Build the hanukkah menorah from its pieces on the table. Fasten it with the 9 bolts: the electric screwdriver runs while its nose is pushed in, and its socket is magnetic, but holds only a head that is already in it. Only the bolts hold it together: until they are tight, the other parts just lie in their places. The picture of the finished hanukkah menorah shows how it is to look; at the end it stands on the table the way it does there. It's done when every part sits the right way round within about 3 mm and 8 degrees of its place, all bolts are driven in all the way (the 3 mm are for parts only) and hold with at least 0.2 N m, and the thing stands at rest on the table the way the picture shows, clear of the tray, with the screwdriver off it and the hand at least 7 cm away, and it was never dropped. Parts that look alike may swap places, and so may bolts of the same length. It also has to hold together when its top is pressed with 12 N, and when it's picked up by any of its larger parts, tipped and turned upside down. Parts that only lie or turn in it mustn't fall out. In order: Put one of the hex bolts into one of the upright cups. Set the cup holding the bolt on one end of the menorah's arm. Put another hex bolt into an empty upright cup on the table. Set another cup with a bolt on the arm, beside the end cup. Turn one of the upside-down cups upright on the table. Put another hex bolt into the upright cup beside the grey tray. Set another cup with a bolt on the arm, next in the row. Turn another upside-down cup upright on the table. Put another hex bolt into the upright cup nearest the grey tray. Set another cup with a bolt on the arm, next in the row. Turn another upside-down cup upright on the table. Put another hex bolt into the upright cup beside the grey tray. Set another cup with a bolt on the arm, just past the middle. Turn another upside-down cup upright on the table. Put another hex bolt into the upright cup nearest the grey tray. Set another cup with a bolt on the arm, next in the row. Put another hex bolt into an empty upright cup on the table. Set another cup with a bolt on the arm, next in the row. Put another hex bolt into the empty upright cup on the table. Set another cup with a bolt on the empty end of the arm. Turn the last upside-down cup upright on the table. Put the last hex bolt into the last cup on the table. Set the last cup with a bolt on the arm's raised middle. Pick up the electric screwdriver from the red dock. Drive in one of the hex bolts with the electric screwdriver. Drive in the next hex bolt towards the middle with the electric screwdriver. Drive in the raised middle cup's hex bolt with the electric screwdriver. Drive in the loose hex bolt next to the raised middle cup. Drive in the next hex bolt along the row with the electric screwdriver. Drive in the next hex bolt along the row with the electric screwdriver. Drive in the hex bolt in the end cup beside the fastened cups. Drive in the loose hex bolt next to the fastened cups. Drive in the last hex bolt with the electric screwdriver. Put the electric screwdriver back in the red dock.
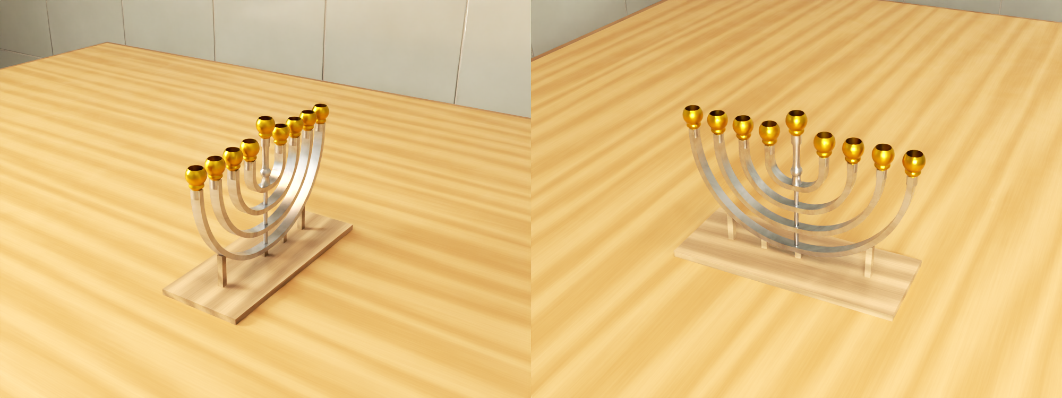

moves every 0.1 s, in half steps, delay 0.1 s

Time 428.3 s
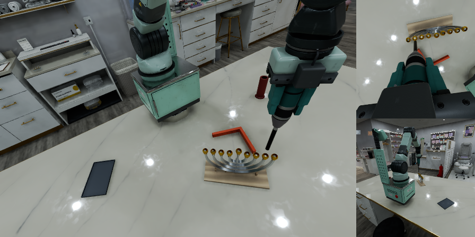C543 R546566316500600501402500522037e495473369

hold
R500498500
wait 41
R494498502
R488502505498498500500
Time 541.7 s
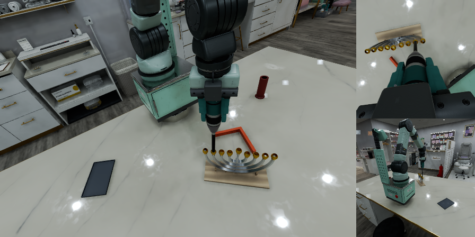C543 R510572324500600500402500521037e484463383

hold
R500502500
R500502500
R500502500
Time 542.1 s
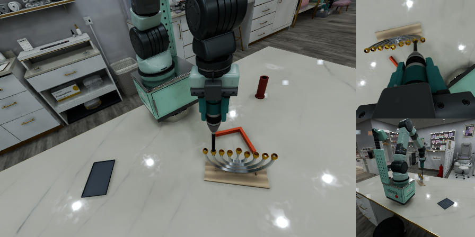C543 R510573324500600500402500521037e484463383

hold
hold
R500502500
hold
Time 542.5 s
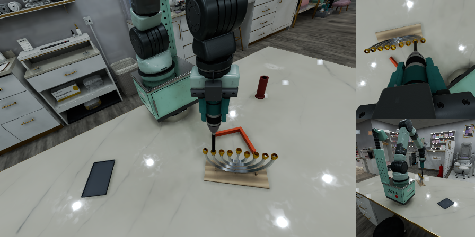C543 R510573324500600499402500521037e484463383

R500502500
R500504502
hold
R500506504
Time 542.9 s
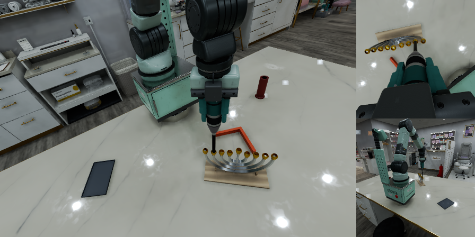C543 R510573324500600499402500521037e484463383

hold
R500506502
hold
hold
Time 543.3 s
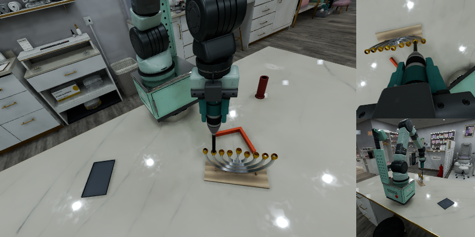C543 R510573324500600499402500521037e484463383

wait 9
R500502504
R500498502
R498494502
R498492500
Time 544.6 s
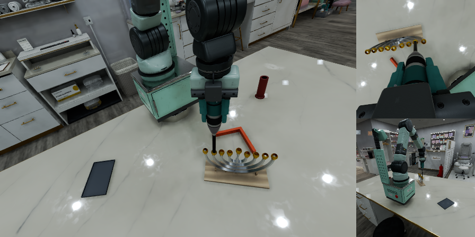C543 R510573324500600498402500521037e484463383

R500492498
hold
hold
hold
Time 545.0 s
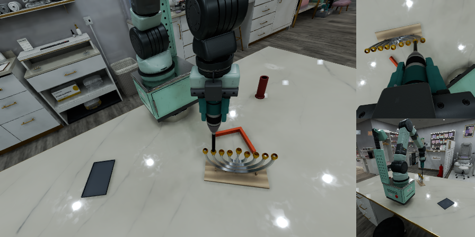C543 R510572324500600500402500521037e484463383

hold
hold
hold
hold
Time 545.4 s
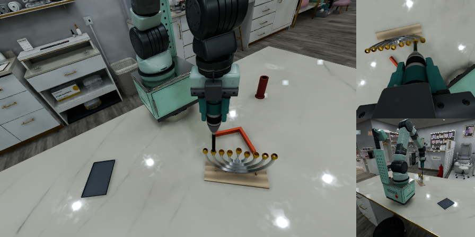C543 R510572324500600500402500521037e484463383

hold
R500498502
R500498506
R499498508
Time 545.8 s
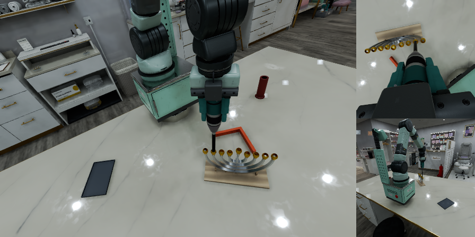C543 R510572324500600500402500521037e484463383

R502496506
hold
hold
R500498498
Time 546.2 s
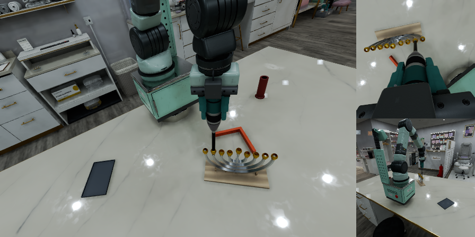C543 R510572325500600500402500521037e484462384

R498498494
R498500496
R498502498
R500504500
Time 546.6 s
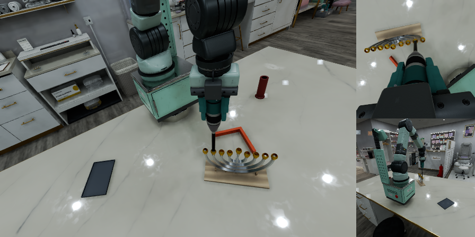C543 R510572324500600500402500521037e484463383

hold
R500502500
R500500500
hold
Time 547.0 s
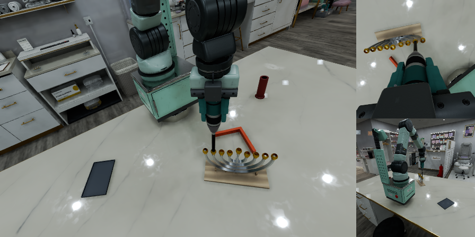C543 R510573324500600500402500521037e484463382

R500498502
hold
hold
R500500500
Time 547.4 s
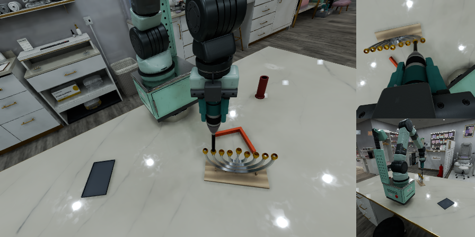C543 R510573324500600500402500521037e484463383

R500502500
R500504502
R500506502
hold
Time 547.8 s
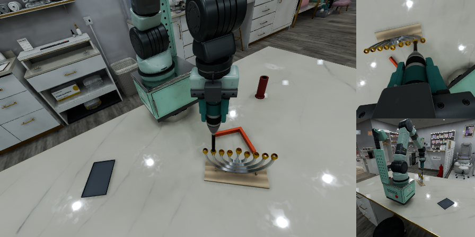C543 R510573324500600500402500521037e484463382

hold
hold
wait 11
R500506502
hold
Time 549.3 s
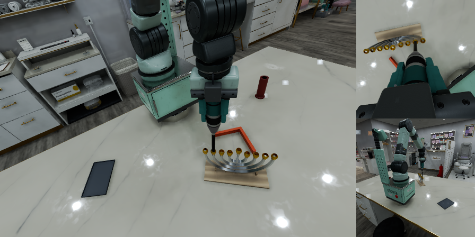C543 R510574324500600500402500521037e484463382

R500506502
R500506502
R500508502
hold
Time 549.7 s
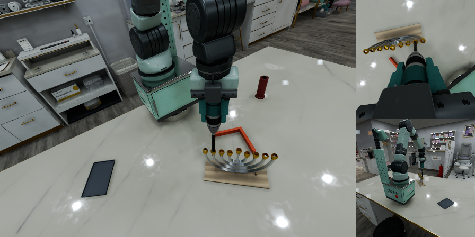C543 R510574324500600499402500521037e485463382

hold
hold
hold
hold
